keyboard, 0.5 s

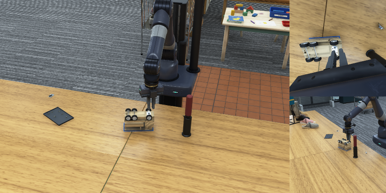R 40 1000 1524, 0 100 0, 97 0 26, 12. Base. Camera 1120, 0 53 85, 100 -1 0

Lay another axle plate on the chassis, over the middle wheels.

> d34 r4 w11 q41
